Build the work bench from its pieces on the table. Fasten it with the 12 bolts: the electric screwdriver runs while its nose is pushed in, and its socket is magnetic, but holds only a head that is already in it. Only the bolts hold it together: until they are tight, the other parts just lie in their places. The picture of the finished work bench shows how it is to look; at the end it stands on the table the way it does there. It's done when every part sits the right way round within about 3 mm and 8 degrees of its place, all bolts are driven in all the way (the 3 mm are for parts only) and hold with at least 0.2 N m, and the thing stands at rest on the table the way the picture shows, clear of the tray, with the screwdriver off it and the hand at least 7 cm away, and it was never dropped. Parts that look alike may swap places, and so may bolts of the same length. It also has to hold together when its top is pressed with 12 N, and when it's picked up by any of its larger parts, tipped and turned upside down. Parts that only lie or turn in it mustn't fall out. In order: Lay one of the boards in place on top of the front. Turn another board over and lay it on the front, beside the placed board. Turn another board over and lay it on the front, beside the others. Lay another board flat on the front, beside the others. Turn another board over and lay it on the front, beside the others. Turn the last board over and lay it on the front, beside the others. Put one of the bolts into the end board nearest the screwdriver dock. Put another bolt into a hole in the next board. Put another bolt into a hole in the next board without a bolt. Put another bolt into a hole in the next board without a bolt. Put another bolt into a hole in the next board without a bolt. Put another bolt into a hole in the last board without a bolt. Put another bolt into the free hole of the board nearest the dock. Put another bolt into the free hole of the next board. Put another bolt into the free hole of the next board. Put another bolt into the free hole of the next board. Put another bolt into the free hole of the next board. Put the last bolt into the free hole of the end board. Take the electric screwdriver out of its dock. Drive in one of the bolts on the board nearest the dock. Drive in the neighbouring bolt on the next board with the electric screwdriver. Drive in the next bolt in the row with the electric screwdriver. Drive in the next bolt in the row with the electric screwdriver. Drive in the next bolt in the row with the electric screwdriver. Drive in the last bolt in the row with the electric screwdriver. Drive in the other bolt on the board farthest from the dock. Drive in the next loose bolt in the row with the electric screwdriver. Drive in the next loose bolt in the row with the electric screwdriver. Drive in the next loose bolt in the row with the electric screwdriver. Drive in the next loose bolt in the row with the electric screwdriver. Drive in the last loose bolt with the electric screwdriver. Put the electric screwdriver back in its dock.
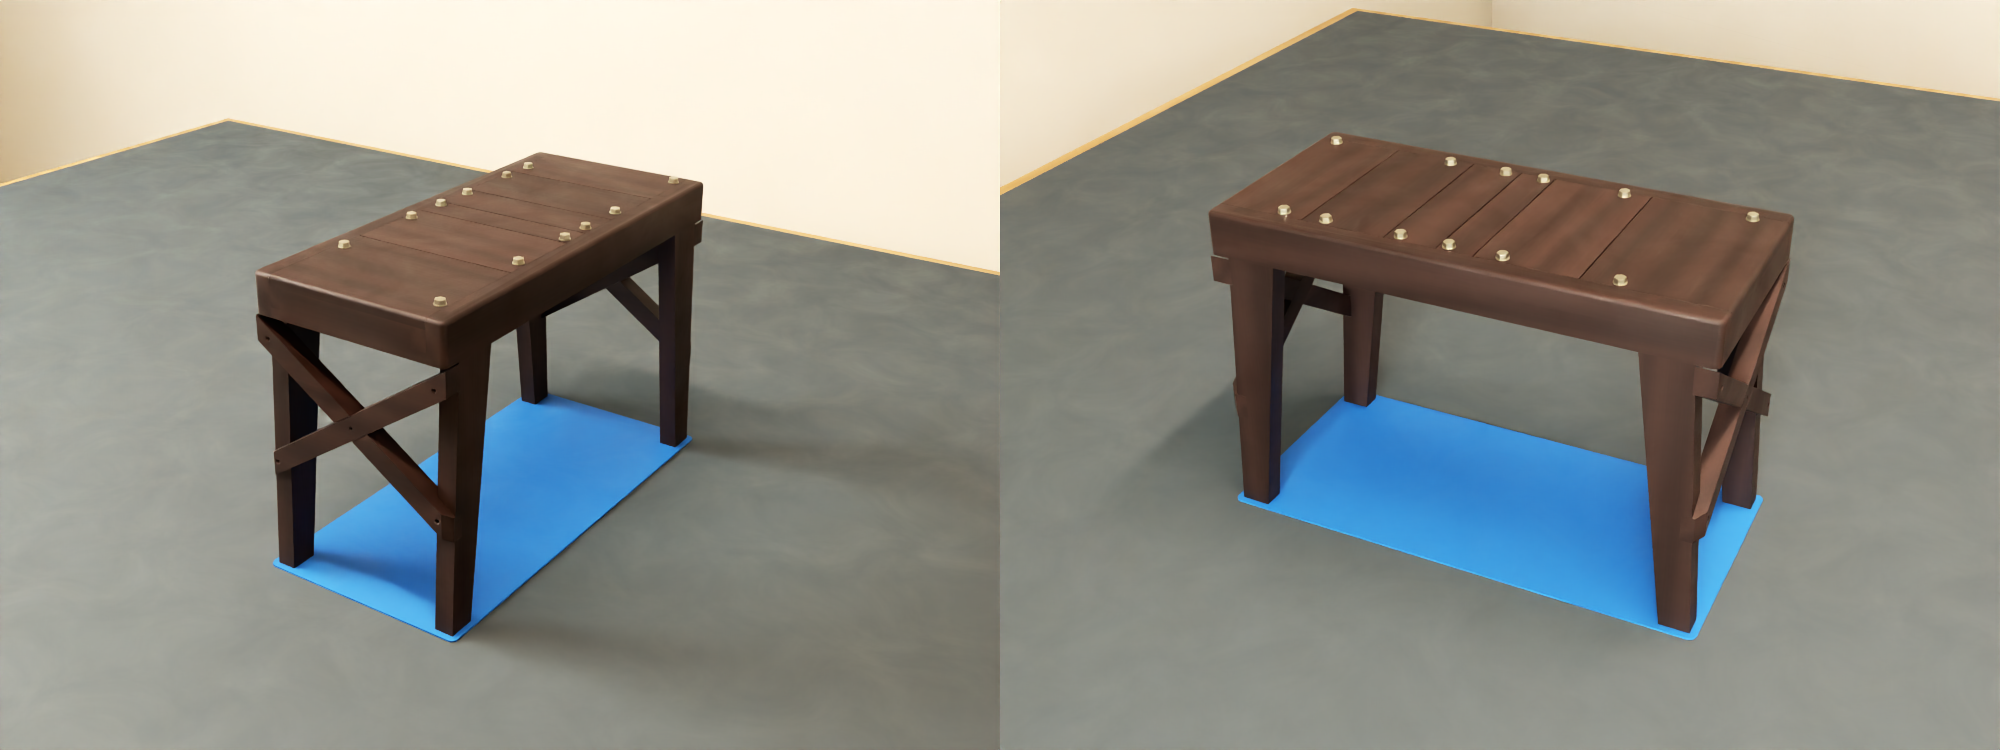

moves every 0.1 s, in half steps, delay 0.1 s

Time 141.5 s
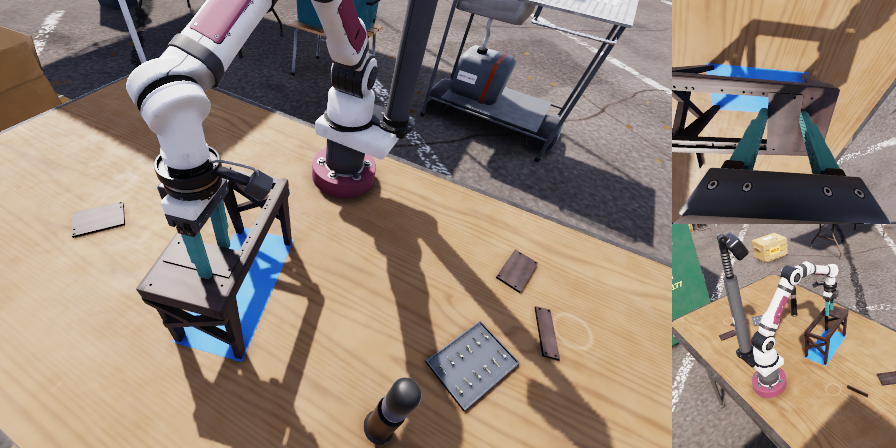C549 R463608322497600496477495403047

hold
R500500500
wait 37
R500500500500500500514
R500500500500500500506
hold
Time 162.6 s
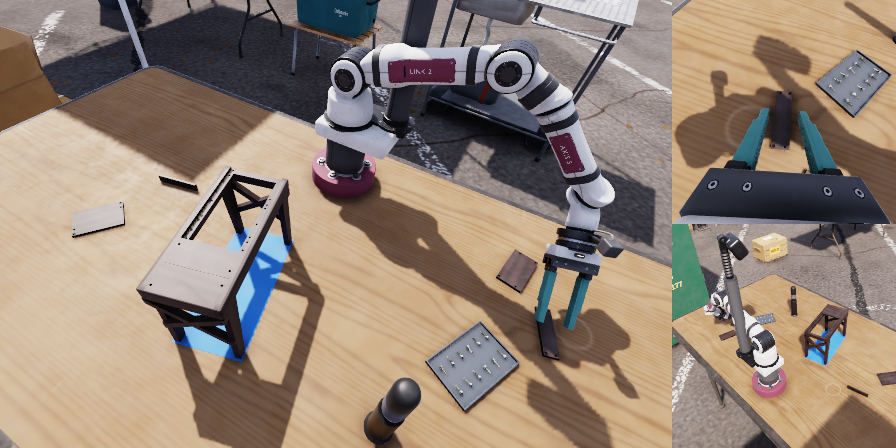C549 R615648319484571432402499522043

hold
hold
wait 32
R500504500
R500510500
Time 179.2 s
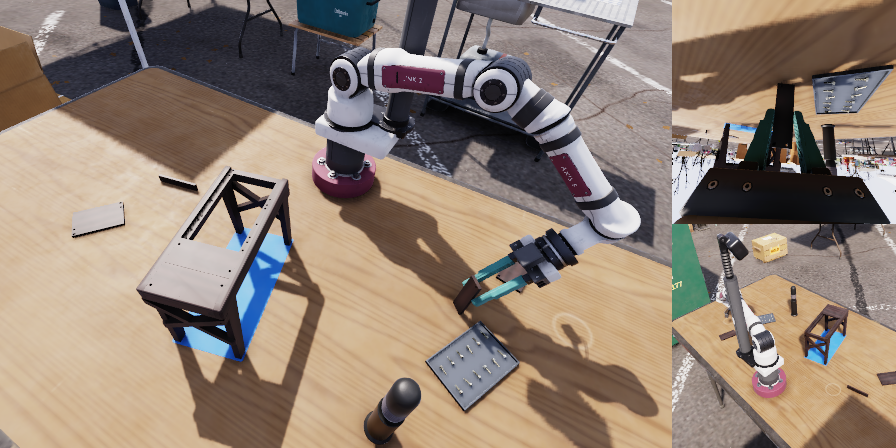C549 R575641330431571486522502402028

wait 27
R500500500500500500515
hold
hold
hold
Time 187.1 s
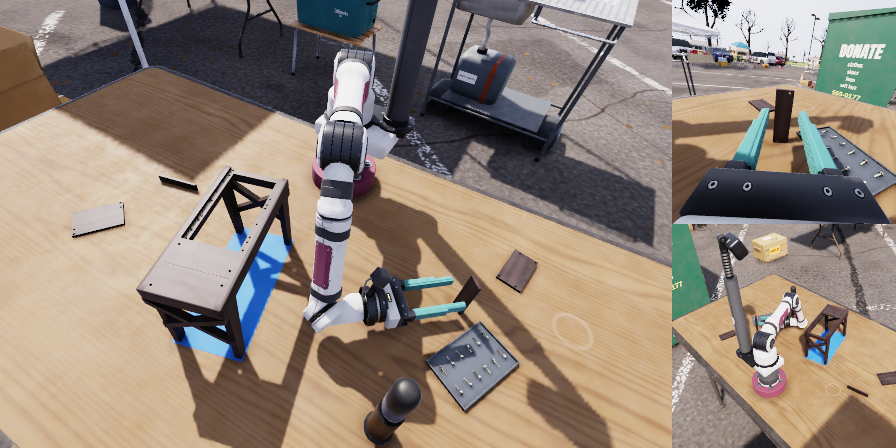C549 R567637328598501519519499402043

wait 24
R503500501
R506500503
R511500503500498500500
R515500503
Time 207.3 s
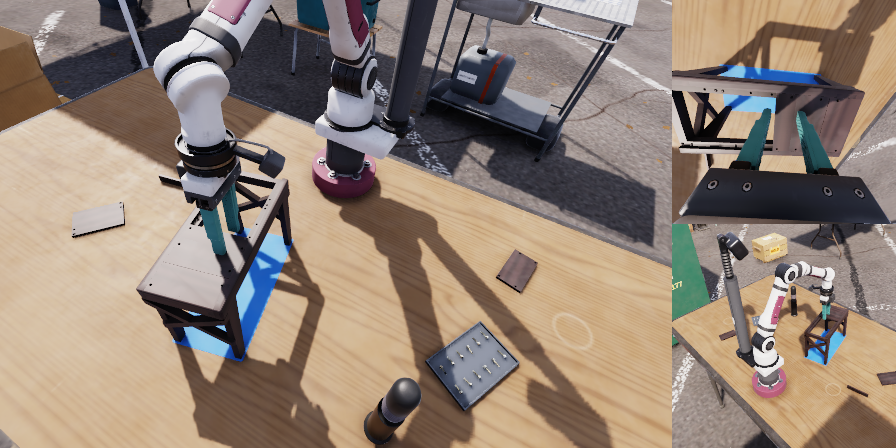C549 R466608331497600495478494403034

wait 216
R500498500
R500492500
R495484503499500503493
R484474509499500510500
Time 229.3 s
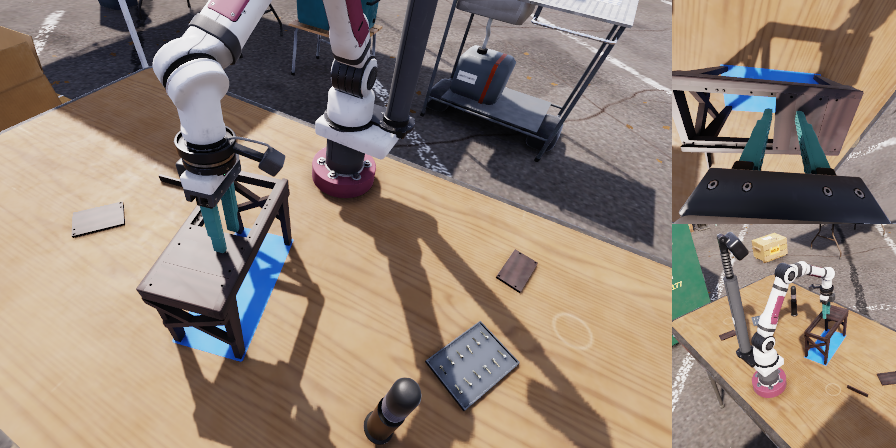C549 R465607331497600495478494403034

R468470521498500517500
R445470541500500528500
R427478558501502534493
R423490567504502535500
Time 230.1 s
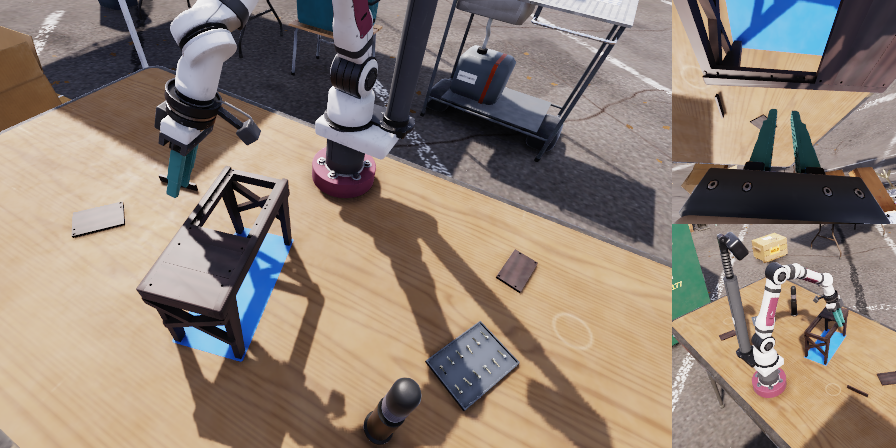C549 R440602354460592497480488403020

R445526580510504517500
R449534584510502513500
R456540588508502509500
R463544584508504507500
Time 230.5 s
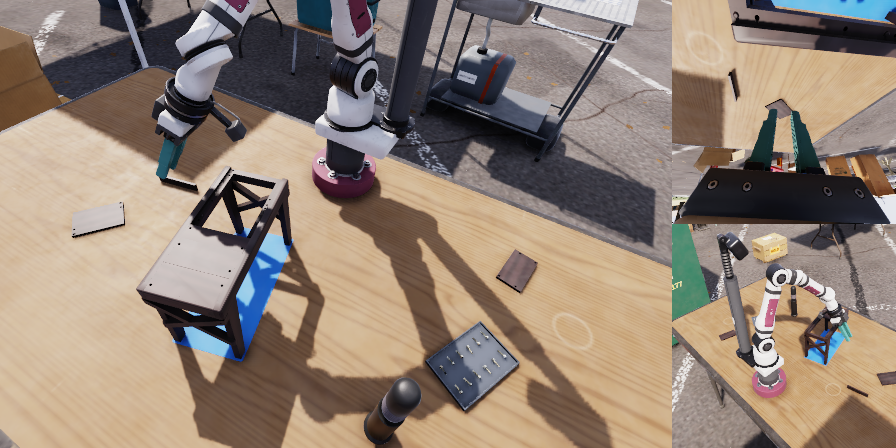C549 R427610374450587503480492402020

R466550582508506502500
R471556581506506499500
R475562581504506495500
R482566577505506493500
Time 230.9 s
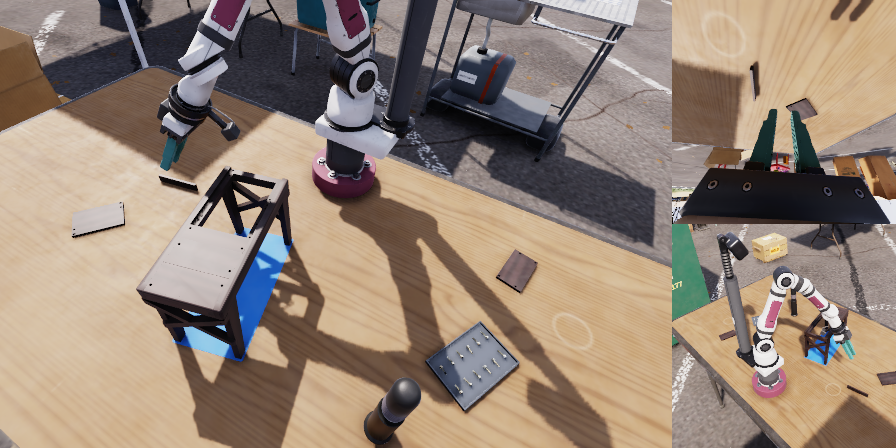C549 R421622392452587508476495403020

R487570570504506491500
R491580561502506487500
R492582551501504486500
R494570533502502487500
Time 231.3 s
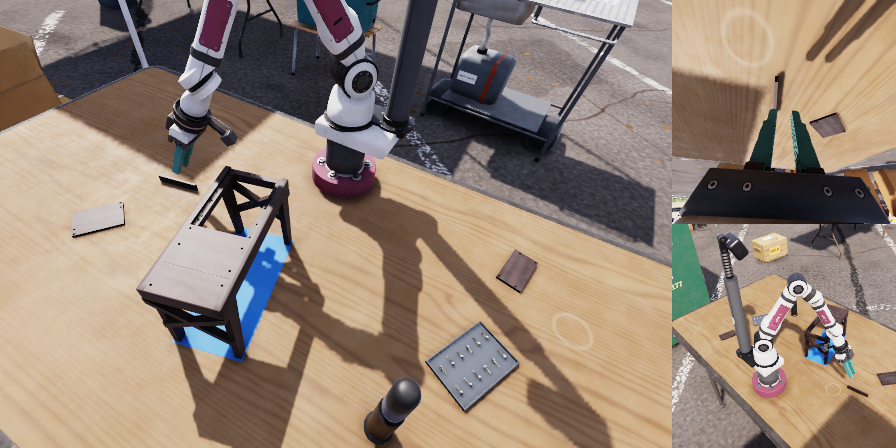C549 R418639405460591510473499404020

R495552519502502492500
R495534507
R495516503
R498506501
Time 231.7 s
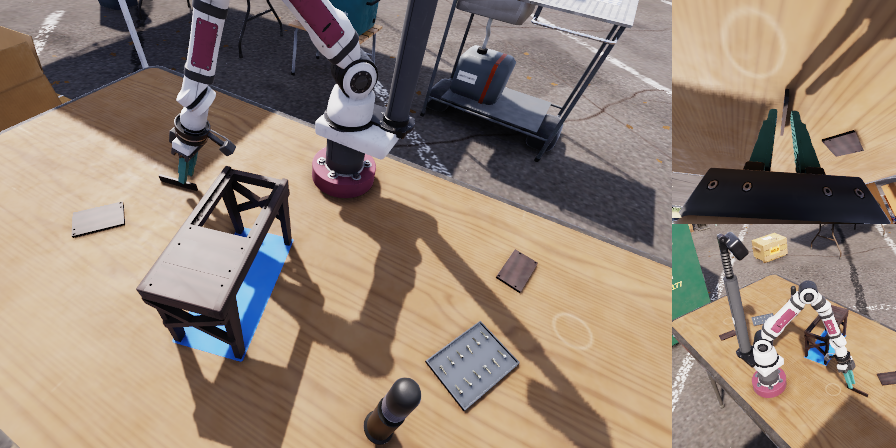C549 R417647408464593511472501404020

hold
hold
hold
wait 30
R499504498
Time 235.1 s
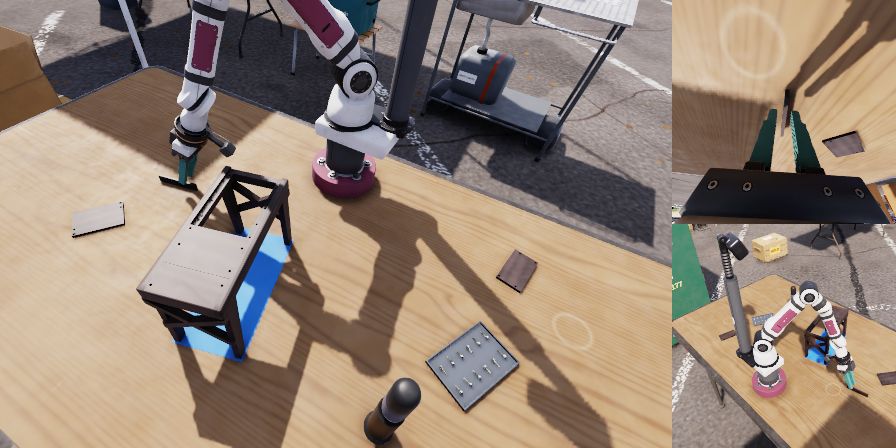C549 R417647408464593511472501404020

R497510499
R497518499
R496520498
R496516498
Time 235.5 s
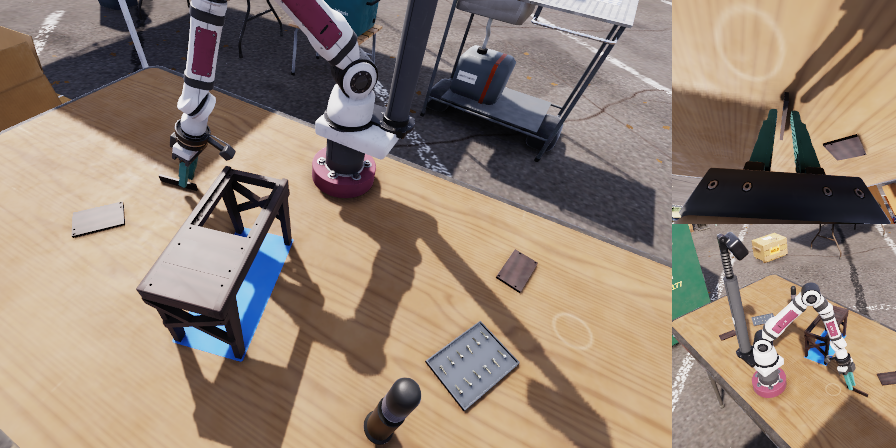C549 R417650407464593512472501404020

R497512499
R497510499502500499500
hold
R500502500
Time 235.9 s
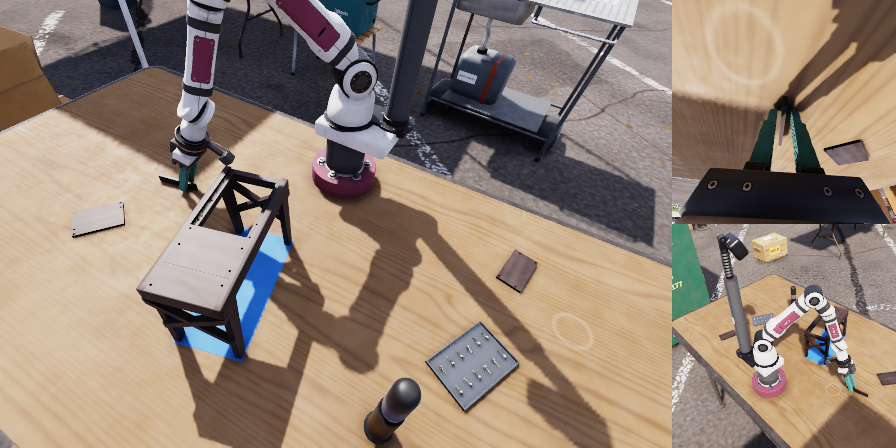C549 R416653407465593512472502404020

hold
R500500500500500500493
hold
hold
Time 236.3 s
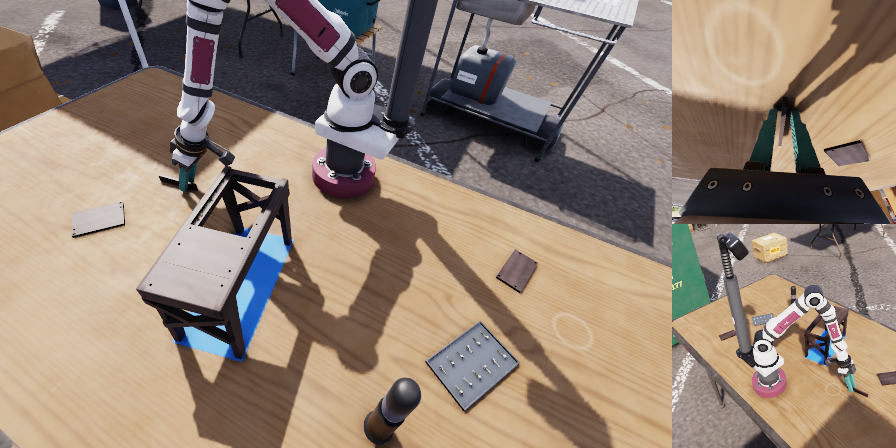C549 R416653407464593512472502404020

R500500500500500500494
hold
R500500500500500500497
hold
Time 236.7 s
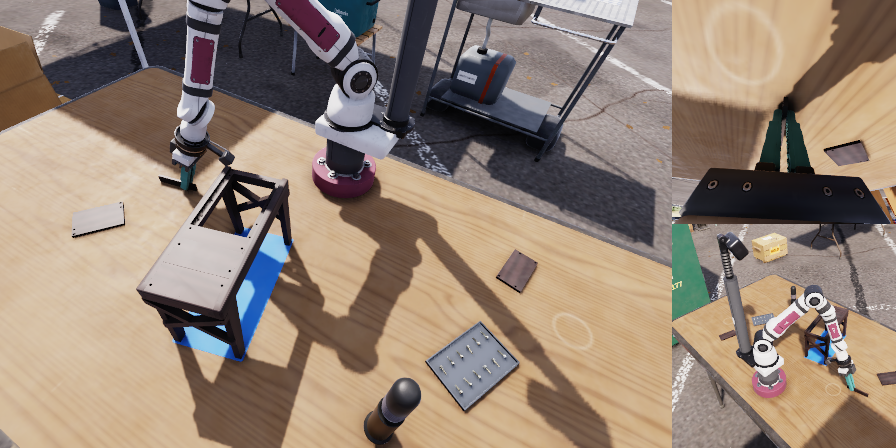C549 R416653407464593512472502404006

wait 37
R502496499
R504488500
R506470499505498501500
R509452499514496504500
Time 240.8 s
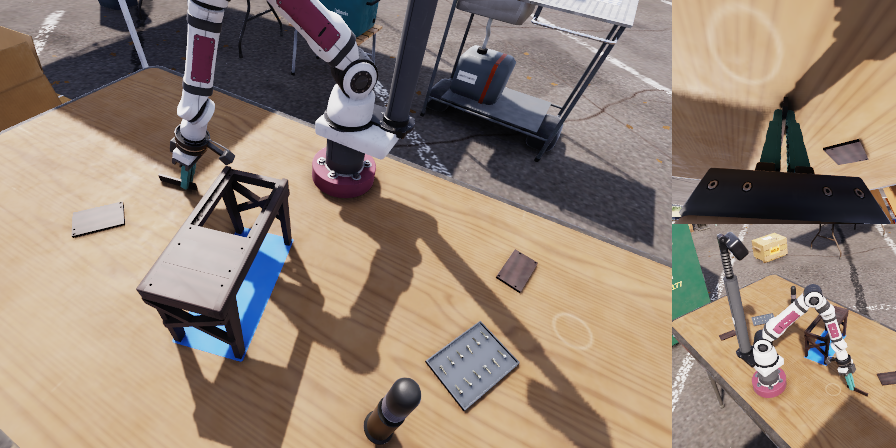C549 R416652407464593512472502404006

R511436496525494504500
R515424494536492502500
R517426493540496493500
R518436492539504484500
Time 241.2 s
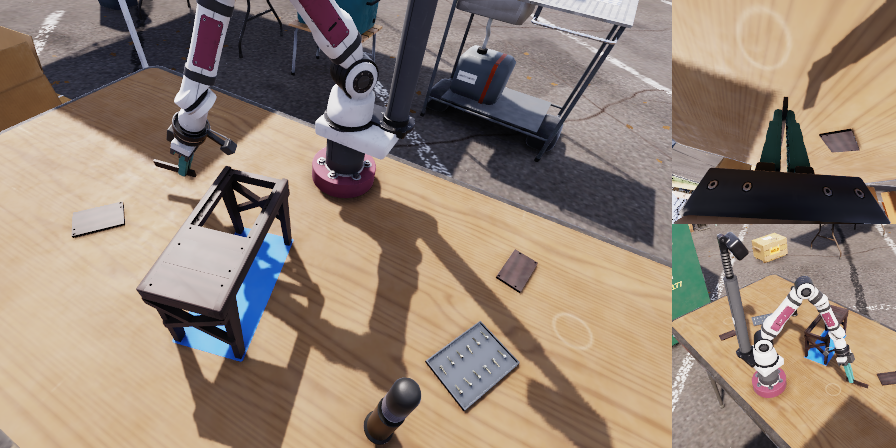C549 R419638406460588526476518405006

R522448490529514474500
R522456490517524465500
R522466490502530455500
R523474492490534450500
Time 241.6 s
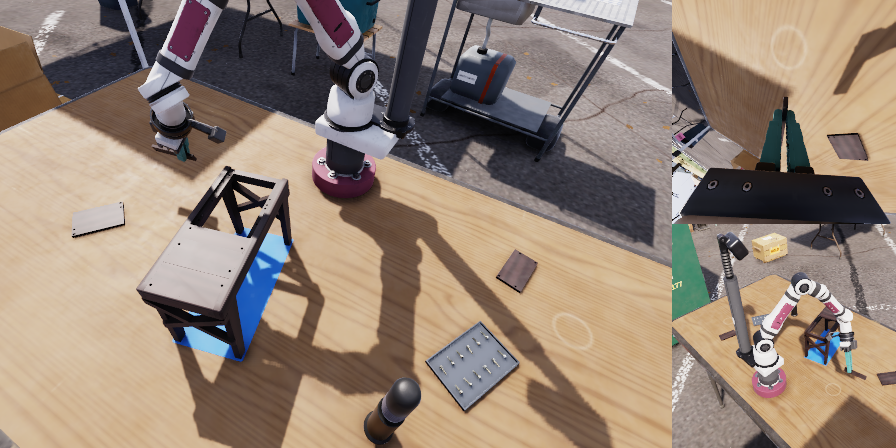C549 R423626404480586547474541413006

R522480490480536449500
R519486489469534451500
R516494491464532454500
R513500495462530457500
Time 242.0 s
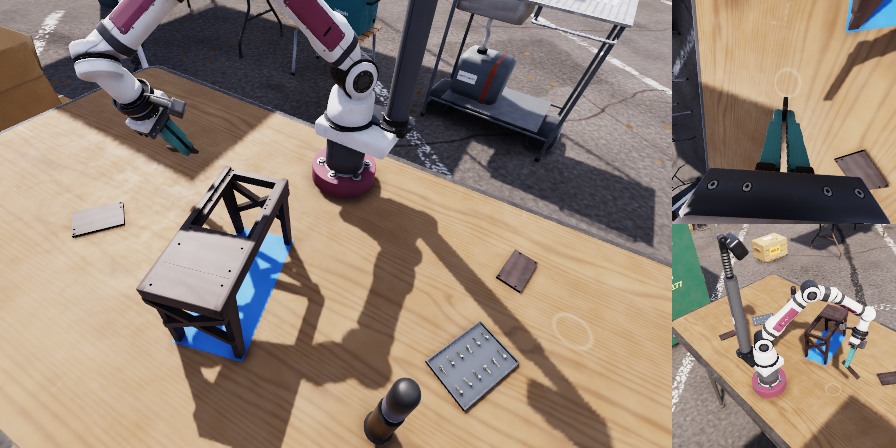C549 R427621402524591534467540414006

R511504496459530461500
R511508496455530461500
R510514497452530461500
R510516497451530463500
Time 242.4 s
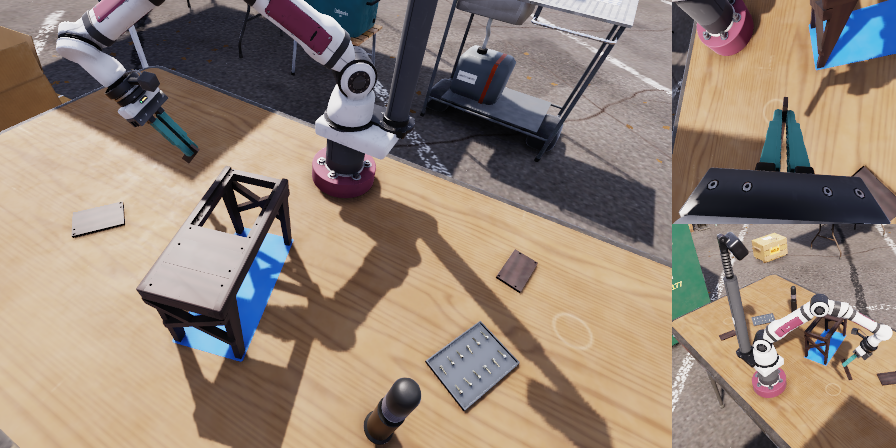C549 R431622401558581492457522413006

R510522497451530466500
R508528498451532466500
R506532499458530471500
R506534499468524477500
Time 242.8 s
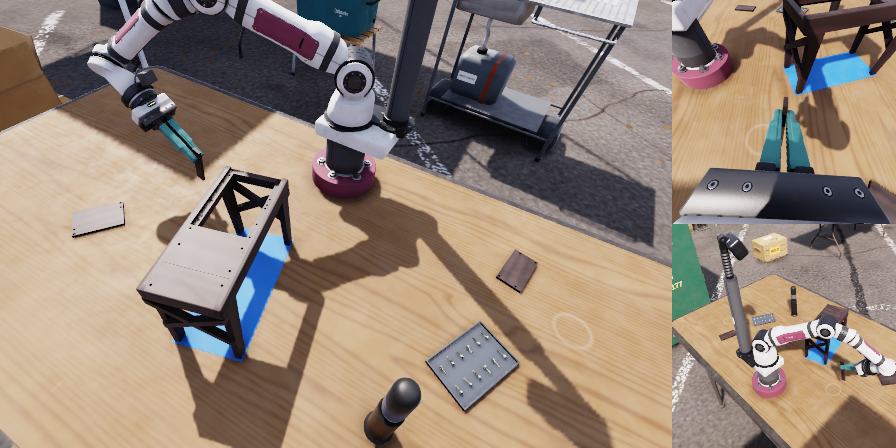C549 R432627400569553451440504420006

R503534501479516484500
R500530500489508493500
R499520498
R500512500
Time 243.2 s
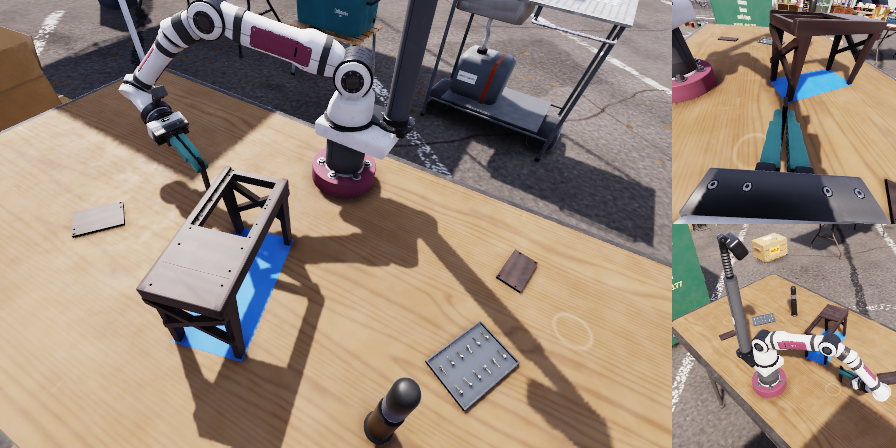C549 R433633400568538437433499426006

R502508499
hold
R500500500
hold
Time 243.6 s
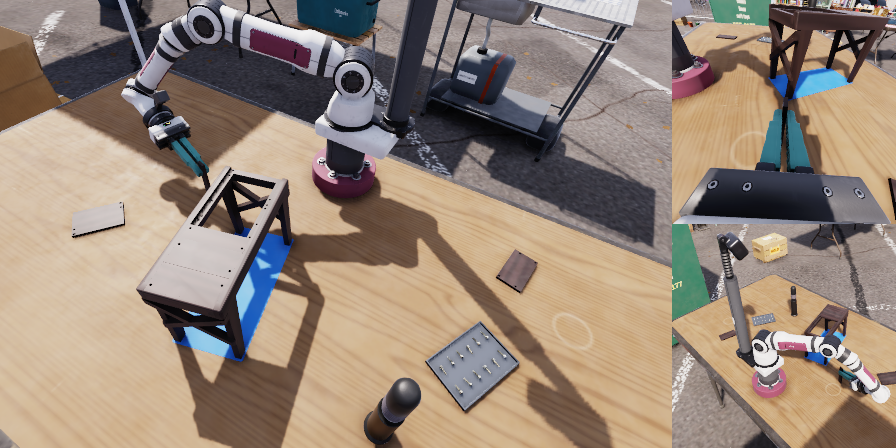C549 R433635400568539438433500426006

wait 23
R500502500
R500504500499500498500
R500506500
R500506500
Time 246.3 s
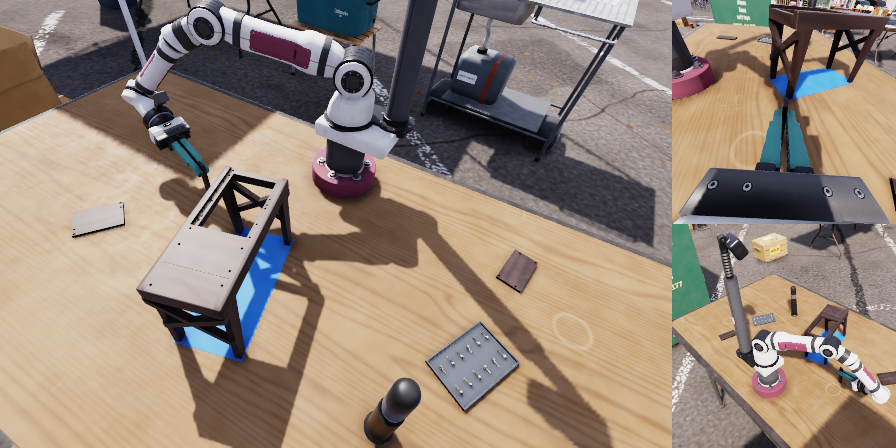C549 R433636400568538438433500426006

R500504500
R500504500
R500500500
hold
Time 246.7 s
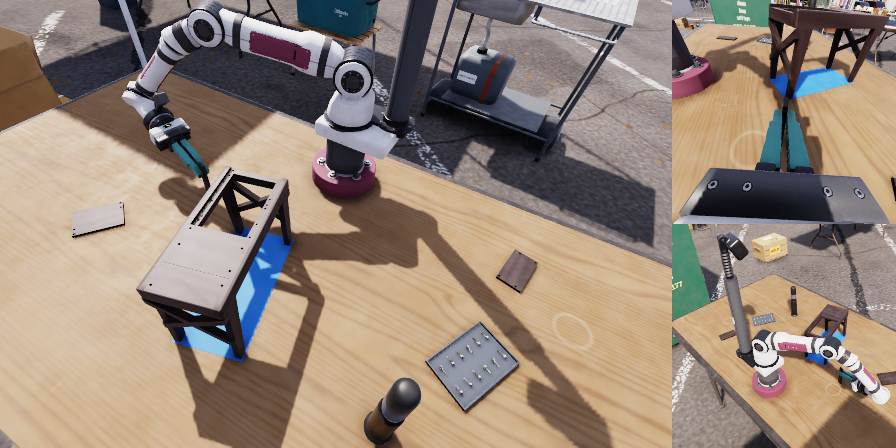C549 R433636400568537437433500426006

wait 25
R500500500500500500514
hold
hold
hold
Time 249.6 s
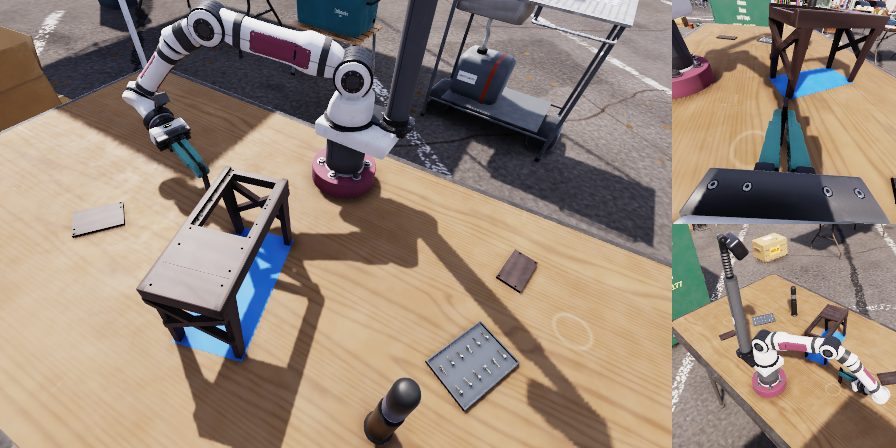C549 R433636400568538438433500426014

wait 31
R498500501
R494496506
R488494511
R479488516
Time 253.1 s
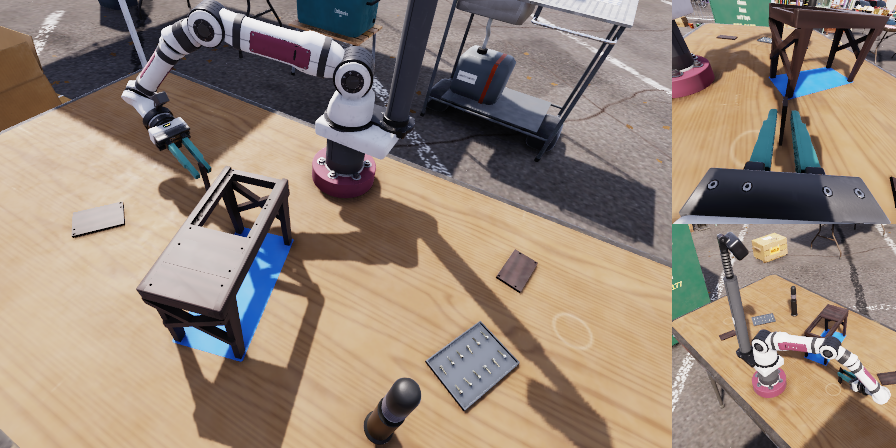C549 R432635401568538438433500426020

R475480521498500501514
R478464522498502504500
R485446518496504505500
R495424507492506509500
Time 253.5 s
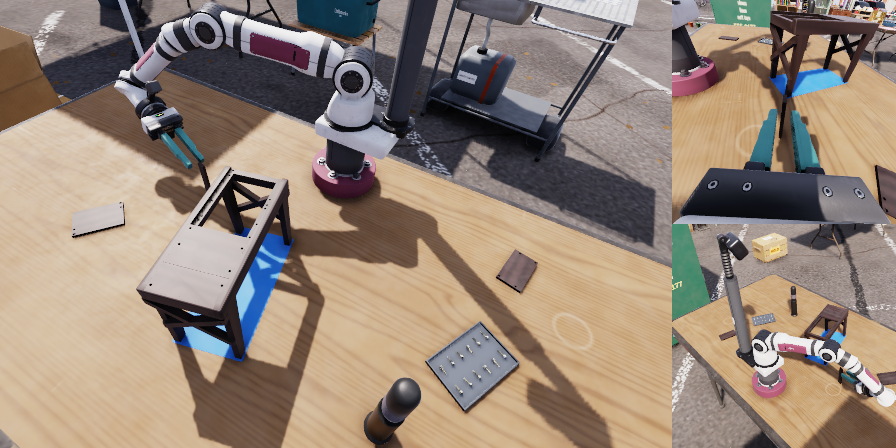C549 R428631405568538437432498426020

R503408501487508514500
R504398500482512517500
R505400501477516520500
R510410501468524521500
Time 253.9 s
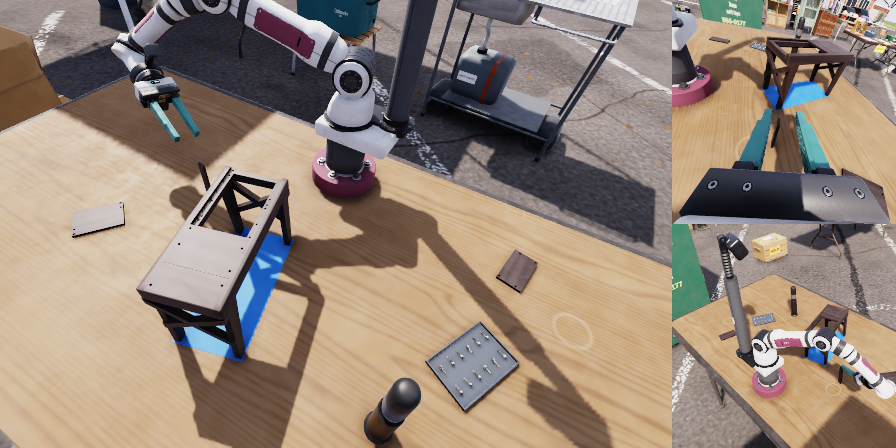C549 R427612406559539429428485432034

R515428503460532518500
R518458503458540510500
R520488502457546502500
R520518502458550494500
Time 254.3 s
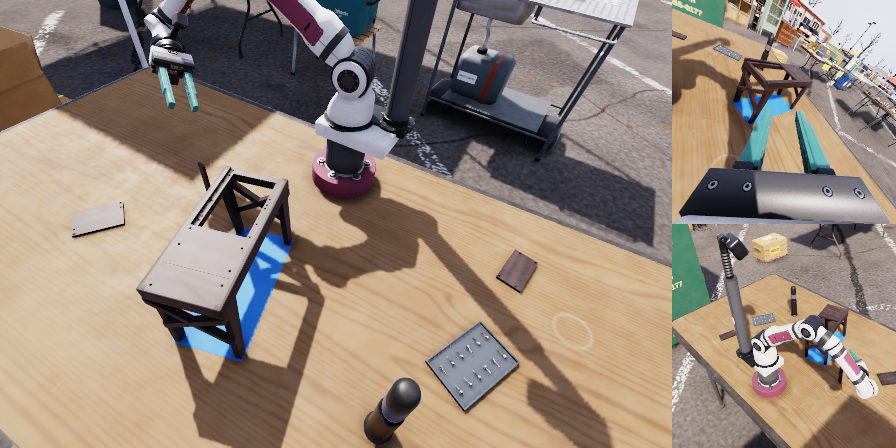C549 R430597406534524409419459459034

R518538503463552487500
R516550504467552479500
R515556505474550475500
R515564505480552472500
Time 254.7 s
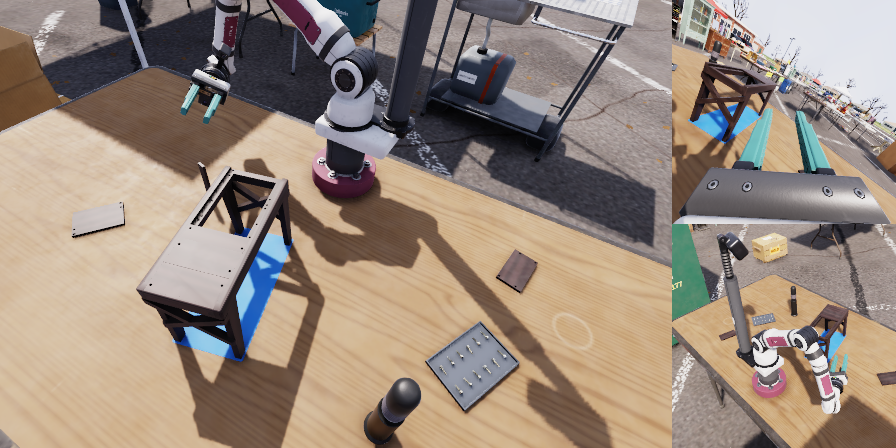C549 R434603407496494400408461506034

R516574504484552468500
R518586503490550467500
R515594503497548467500
R512590498505542469500
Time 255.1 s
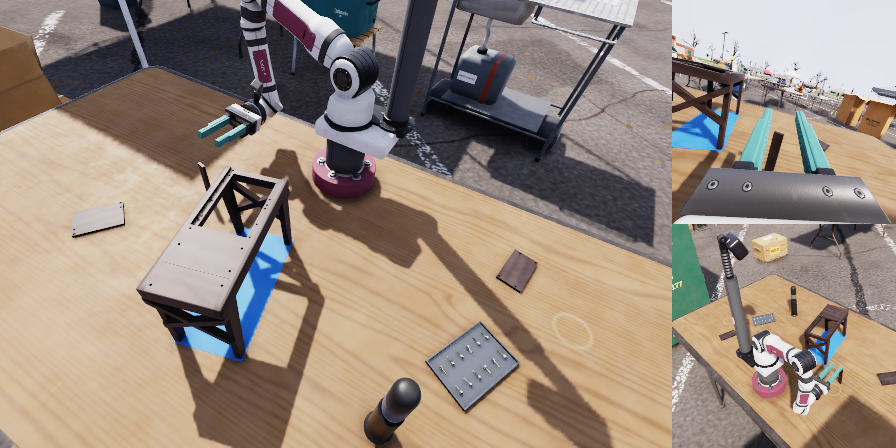C549 R438620408455486412413486547034

R508576493508532474500
R496550489509518483500
R488526484507506492500
R488510486504502495500
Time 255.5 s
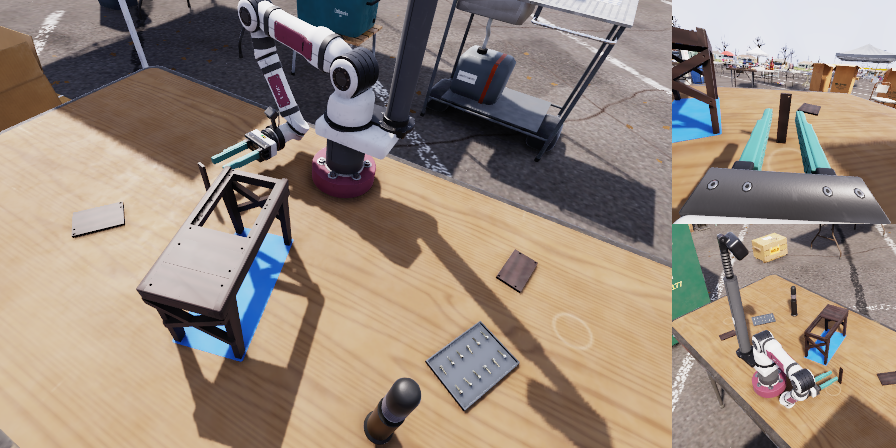C549 R438636406432500426426499568034

R491502492
R495500496
hold
hold
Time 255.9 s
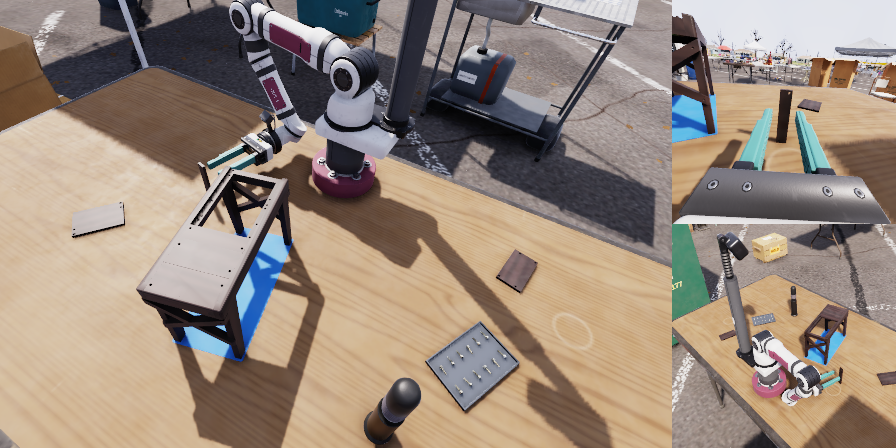C549 R437637404432502427427499568034

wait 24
R498498497
R494498494
R492500491
R489502488
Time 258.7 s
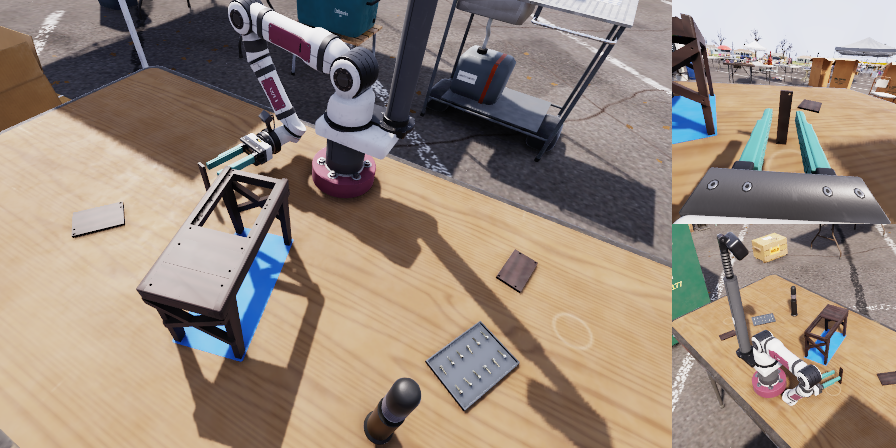C549 R436637403432502427427499568034

R489500488
R490498490
R492500493
R493502495
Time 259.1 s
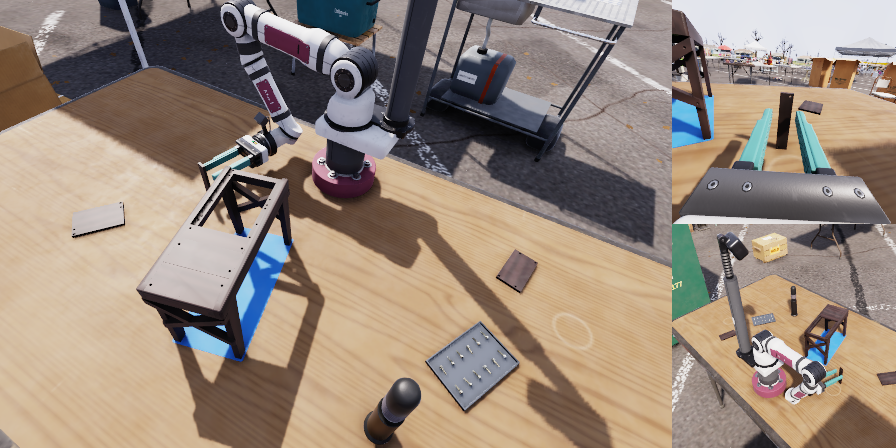C549 R434637401432502427427499568034

R495502496
R495500496
hold
hold
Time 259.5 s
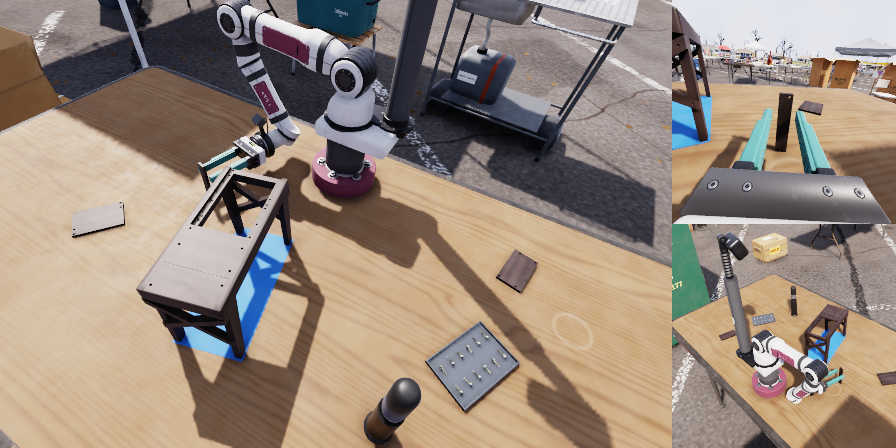C549 R433637400432502427427499568034

R500500500500500500493
hold
hold
R500500500500500500493
